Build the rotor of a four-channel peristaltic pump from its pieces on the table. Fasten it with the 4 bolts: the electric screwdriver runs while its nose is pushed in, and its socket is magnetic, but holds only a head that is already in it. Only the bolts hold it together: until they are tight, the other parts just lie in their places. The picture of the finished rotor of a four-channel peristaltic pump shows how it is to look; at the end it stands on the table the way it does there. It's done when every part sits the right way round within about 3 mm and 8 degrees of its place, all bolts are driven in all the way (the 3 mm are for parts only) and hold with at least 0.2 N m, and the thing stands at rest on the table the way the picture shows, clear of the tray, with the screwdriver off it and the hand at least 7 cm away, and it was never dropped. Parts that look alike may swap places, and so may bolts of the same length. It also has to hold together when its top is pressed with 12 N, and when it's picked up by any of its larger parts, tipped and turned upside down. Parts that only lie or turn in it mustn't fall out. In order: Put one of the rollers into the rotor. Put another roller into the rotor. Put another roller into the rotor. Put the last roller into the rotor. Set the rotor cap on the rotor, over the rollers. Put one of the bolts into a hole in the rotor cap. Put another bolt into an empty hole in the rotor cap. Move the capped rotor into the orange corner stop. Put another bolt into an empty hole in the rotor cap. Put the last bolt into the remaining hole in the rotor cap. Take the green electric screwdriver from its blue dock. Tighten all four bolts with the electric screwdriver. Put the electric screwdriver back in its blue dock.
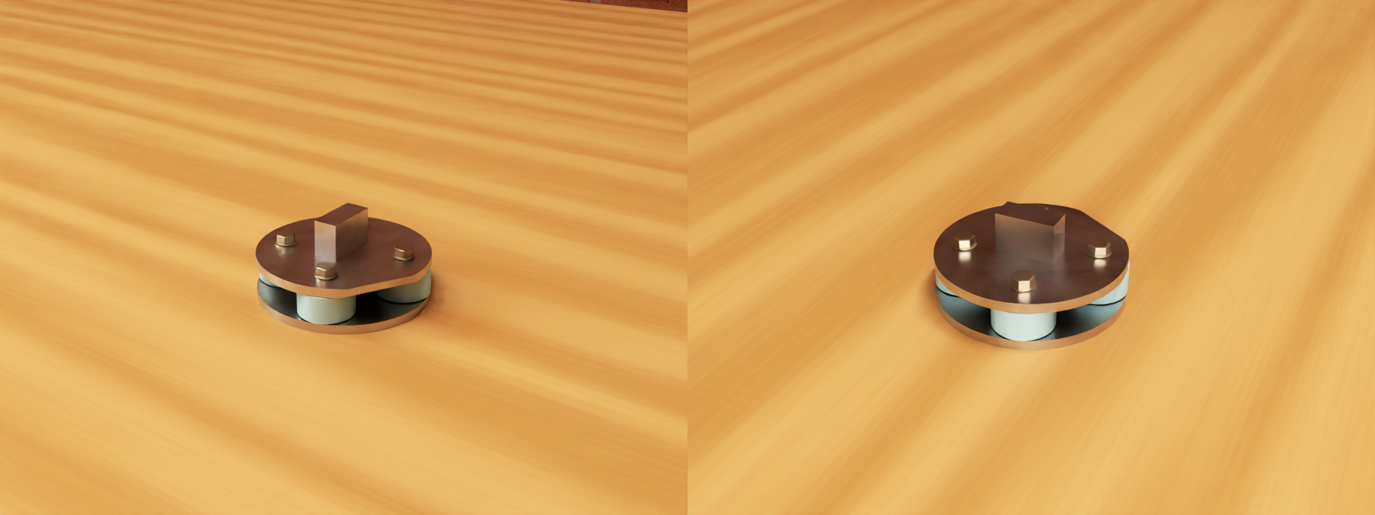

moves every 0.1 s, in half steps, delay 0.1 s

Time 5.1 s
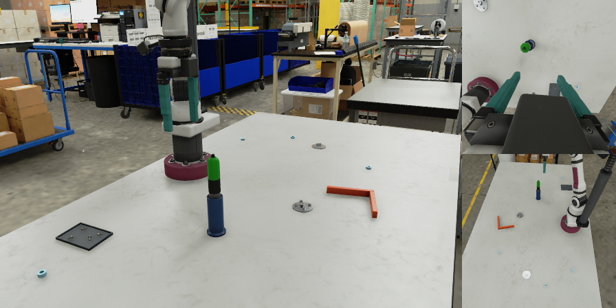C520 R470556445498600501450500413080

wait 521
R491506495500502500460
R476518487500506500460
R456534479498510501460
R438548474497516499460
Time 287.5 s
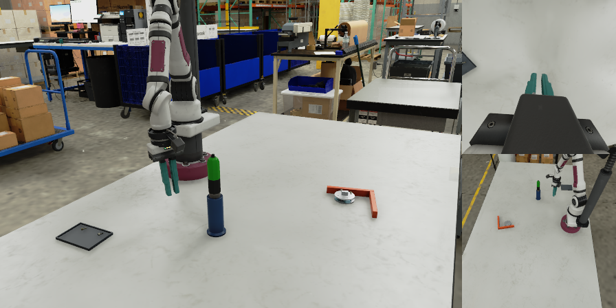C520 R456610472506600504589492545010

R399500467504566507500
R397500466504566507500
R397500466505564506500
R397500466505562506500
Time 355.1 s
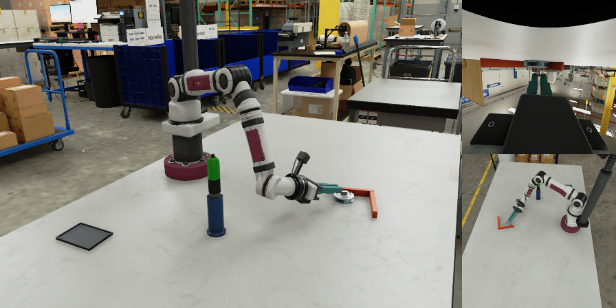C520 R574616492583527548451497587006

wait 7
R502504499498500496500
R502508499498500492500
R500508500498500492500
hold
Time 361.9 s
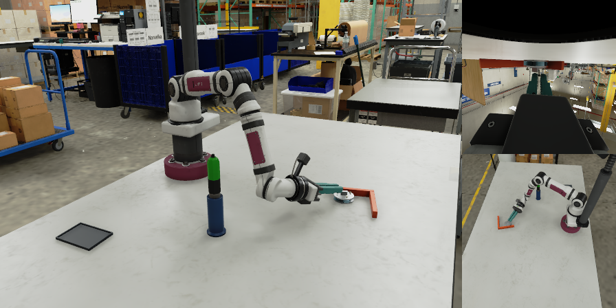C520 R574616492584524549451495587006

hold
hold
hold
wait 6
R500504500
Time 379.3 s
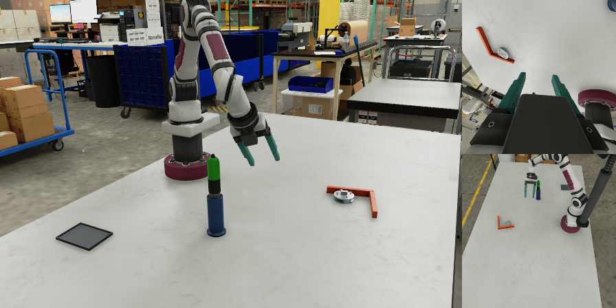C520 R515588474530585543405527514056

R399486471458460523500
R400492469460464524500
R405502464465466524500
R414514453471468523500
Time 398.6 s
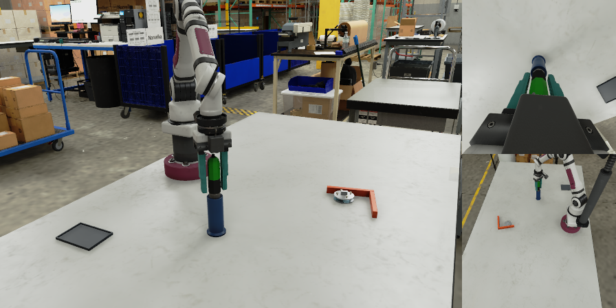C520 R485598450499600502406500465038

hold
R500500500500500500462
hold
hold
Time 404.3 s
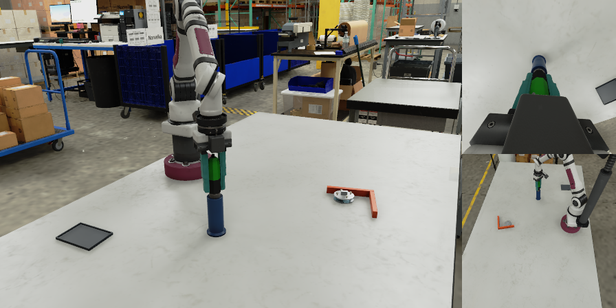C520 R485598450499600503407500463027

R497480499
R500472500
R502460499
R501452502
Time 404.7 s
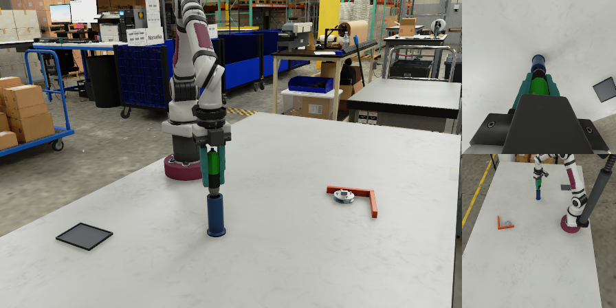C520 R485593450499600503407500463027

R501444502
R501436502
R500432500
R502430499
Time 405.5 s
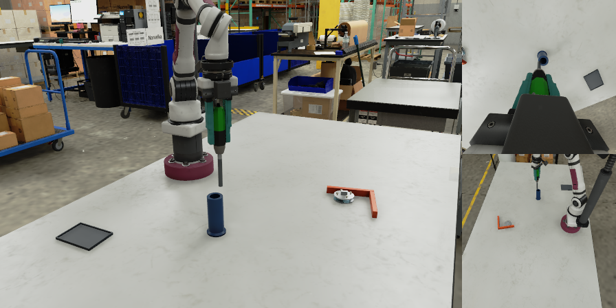C520 R491567453498600502408499460027

R587506542502478499500
R591514545501476497500
R593516544501476497500
R594516545501474497500
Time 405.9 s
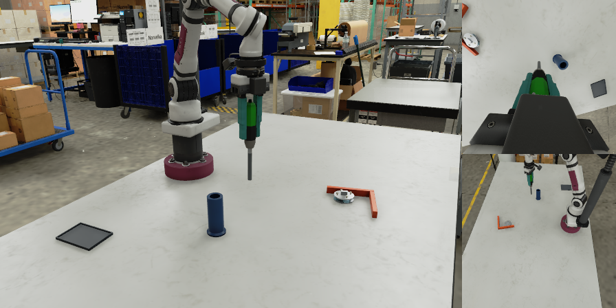C520 R509569461497600502416499446027

R595516545501472497500
R594514543501472497500
R594514543501472497500
R595516545501470497500
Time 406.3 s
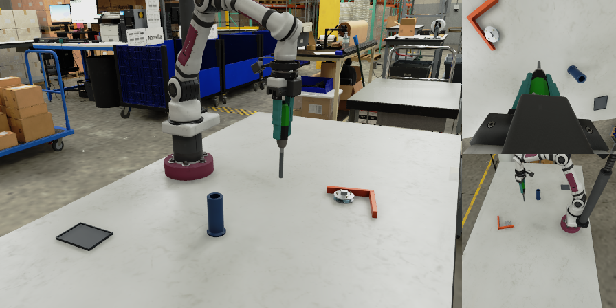C520 R530572470497600502429499430027

R595516545501472497500
R593516544501474497500
R591518545501474497500
R591518545501476497500
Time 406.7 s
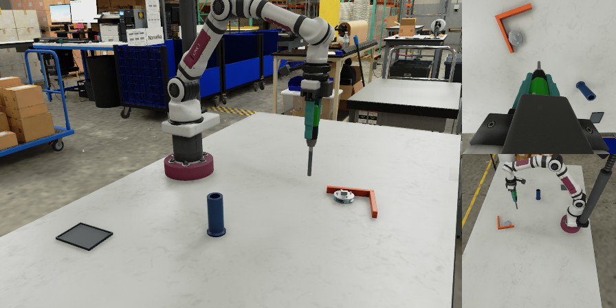C520 R550575480497600502444500417027

R584520539501480497500
R574526533501482497500
R556532524499488498500
R532536511499494498500
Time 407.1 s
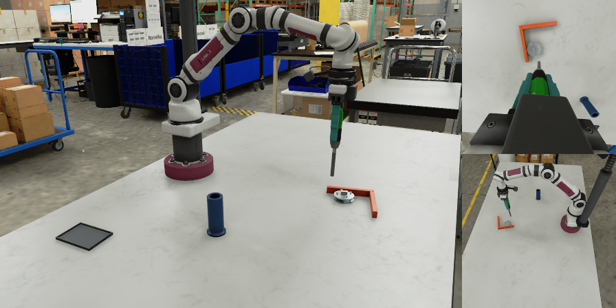C520 R567580487496600502457500410026

R513528503
R504512500
hold
hold
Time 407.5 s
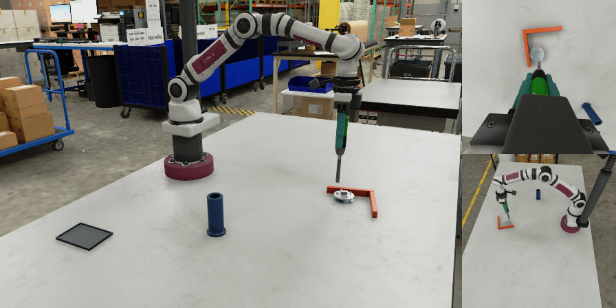C520 R570585488497600501459500409027

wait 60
R500508500
R503536501
R503556501
R501544502
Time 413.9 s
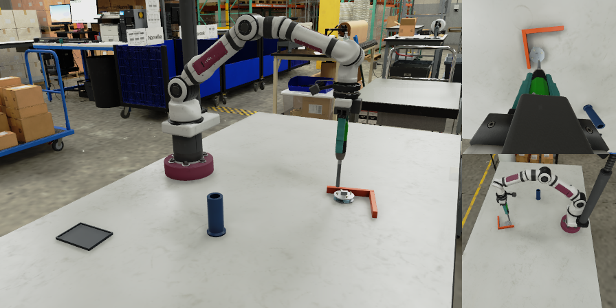C520 R571591488497600502458500409027

R501518502
hold
hold
hold
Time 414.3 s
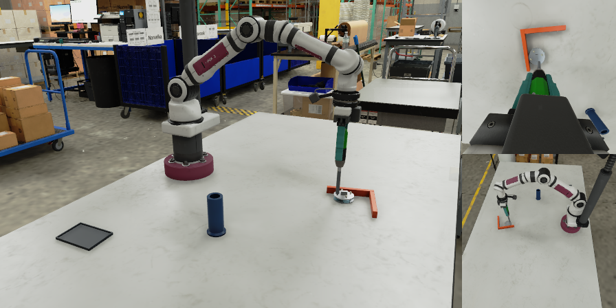C520 R571594489497600501458500409027

hold
hold
hold
hold
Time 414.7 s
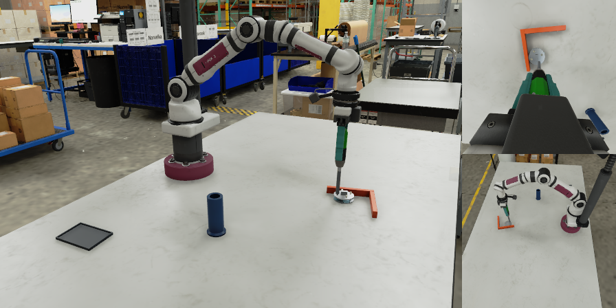C520 R571594489497600501458500409027

hold
hold
hold
R500504500
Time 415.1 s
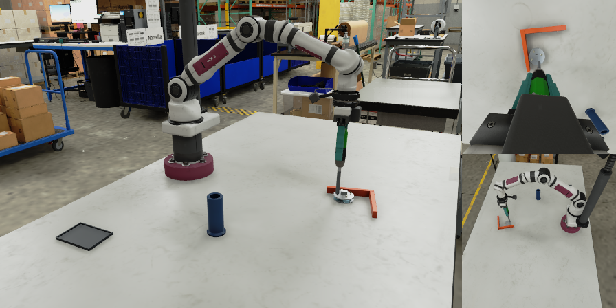C520 R571594489497600501458500409027

R499508498
R499508498
R500508500499500498500
R498508501
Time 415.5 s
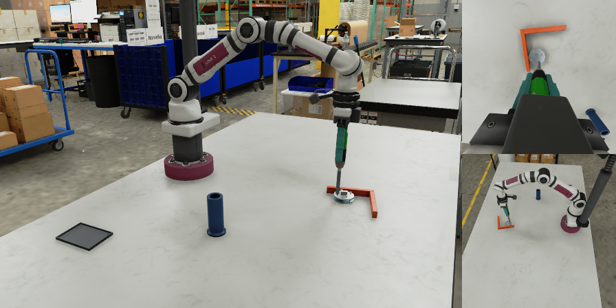C520 R571595488497600502458500409027

R500508500
hold
hold
hold
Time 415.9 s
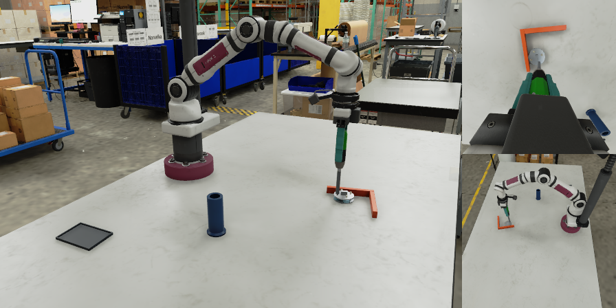C520 R571595488498600501458500409027

hold
hold
hold
R500502500
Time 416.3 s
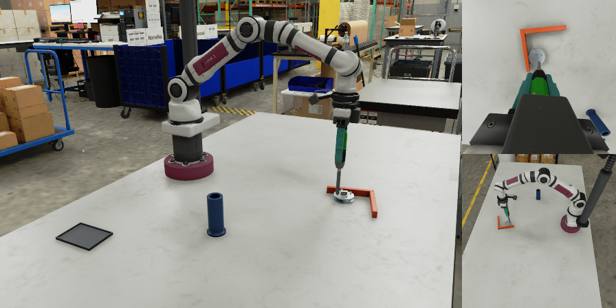C520 R571595488498600501458500409027

R500500500
R504500505495498504500
R510502511489498510500
R515504517484500517500
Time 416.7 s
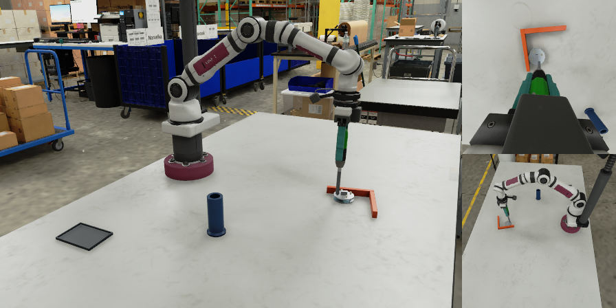C520 R571594489495600499459497409027

R521508521479500521500
R525508523476500523500
R526510525475500521500
R527512523478500518500
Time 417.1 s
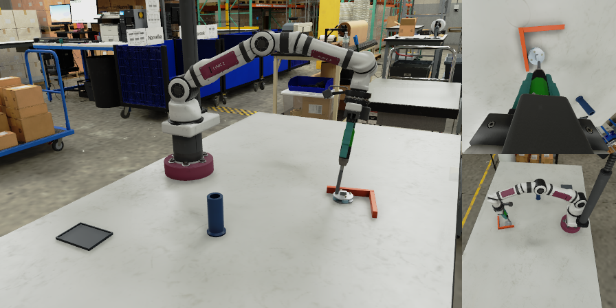C520 R575595493477596481461473412027

R523512520483500515500
R516506514492498506500
R511498508
R506492504
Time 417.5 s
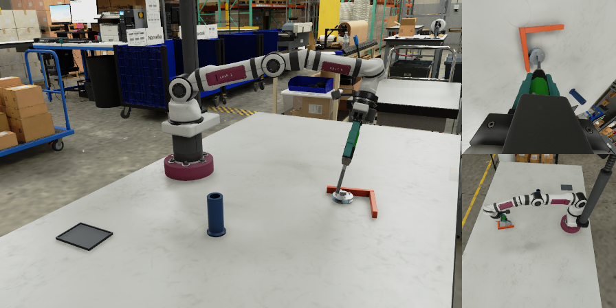C520 R578596497468590470465460415027

R502486504
R501482502501500497500
R496480497506502495500
R497472490513502489500
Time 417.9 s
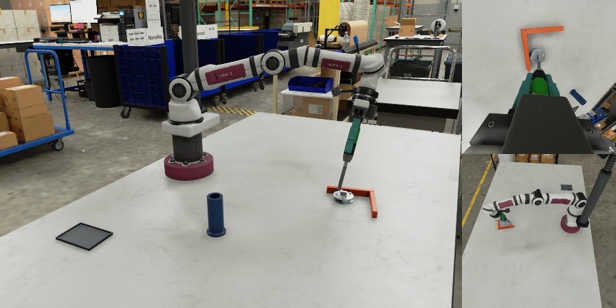C520 R579593497470591472464462415027

R501464484518500482500
R501464475527500473500
R502470468533500468500
R504480471529500472500
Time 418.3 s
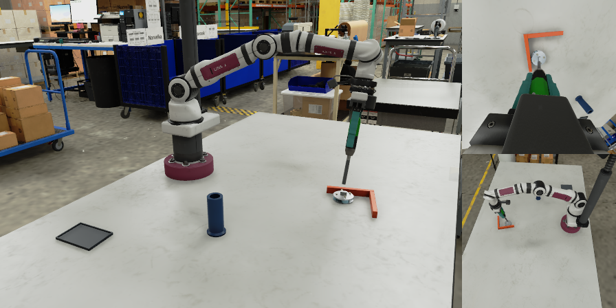C520 R579587493485598488460483410027

R506488479522500480500
R505494487511500490500
R502498495503500496500
R500498500
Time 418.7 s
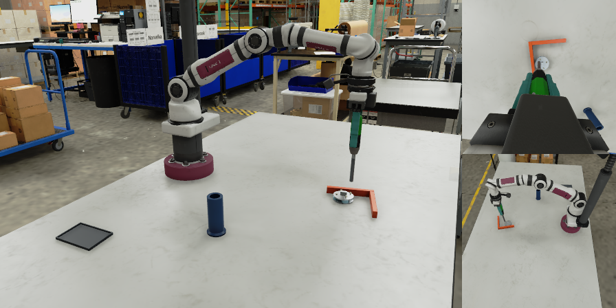C520 R580585489498600501459500409027

hold
R500498500
hold
hold
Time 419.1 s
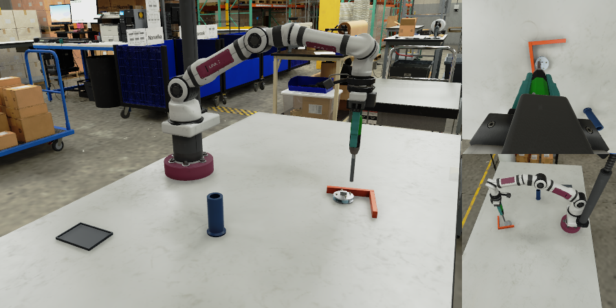C520 R580585489498600501459500409027

hold
hold
hold
hold
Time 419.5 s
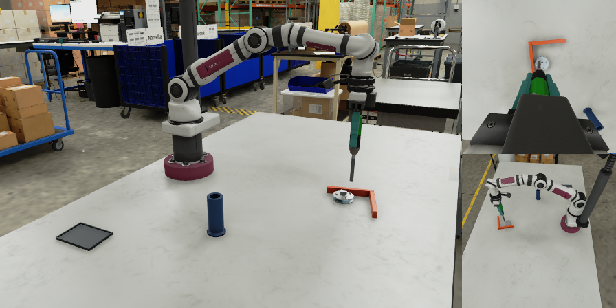C520 R580585489498600501459500409027

hold
hold
hold
hold
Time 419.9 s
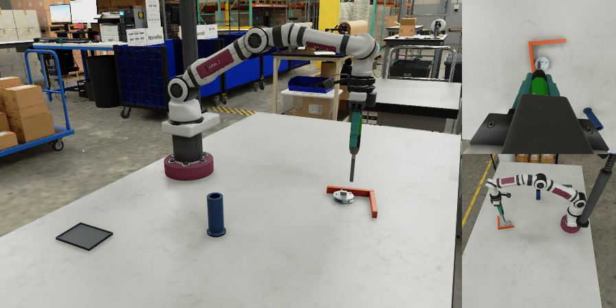C520 R580585489498600501459500409027

hold
hold
hold
hold
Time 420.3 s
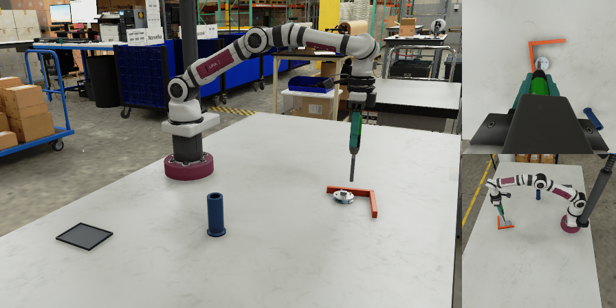C520 R580585489498600501459500409027

hold
hold
hold
hold
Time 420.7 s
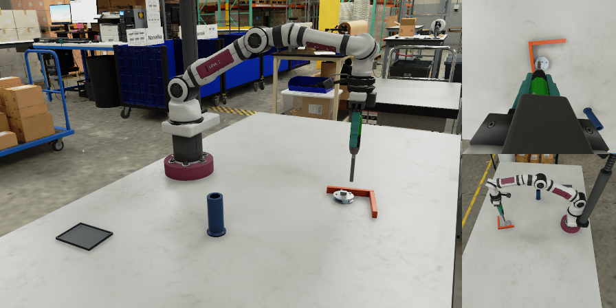C520 R580585489498600501459500409027

hold
hold
hold
hold
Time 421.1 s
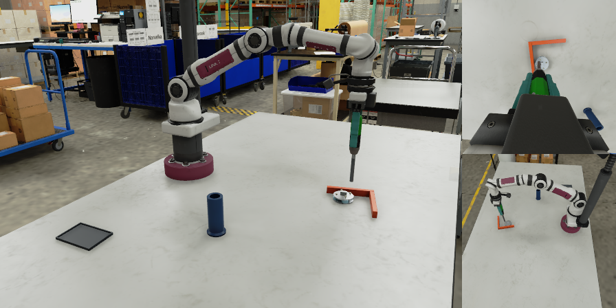C520 R580585489498600501459500409027

hold
hold
hold
hold
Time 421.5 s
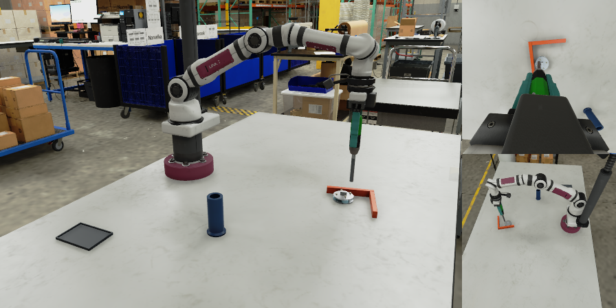C520 R580585489498600501459500409027

hold
hold
hold
hold
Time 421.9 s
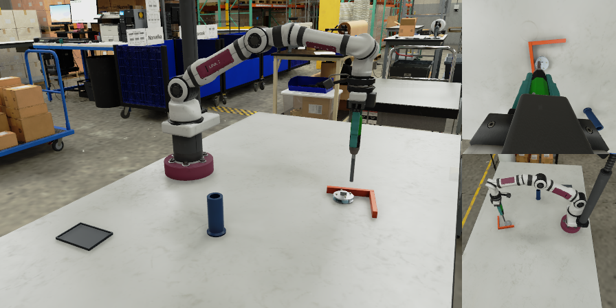C520 R580585489498600501459500409027

hold
hold
hold
hold
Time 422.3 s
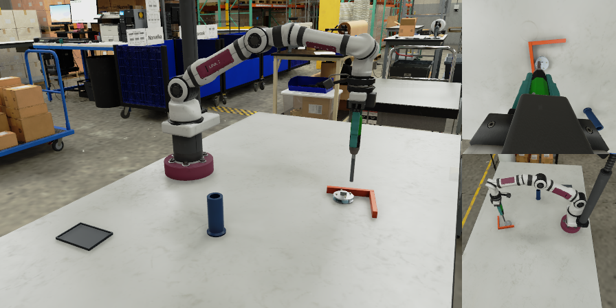C520 R580585489498600501459500409027

hold
hold
hold
hold
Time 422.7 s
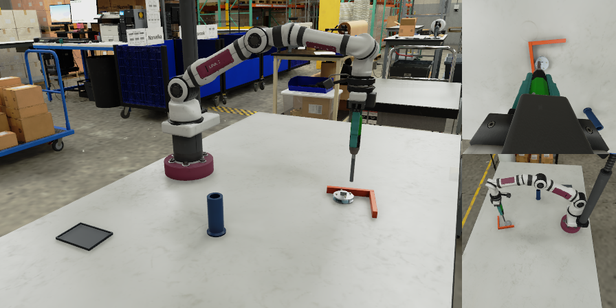C520 R580585489498600501459500409027

hold
hold
hold
hold
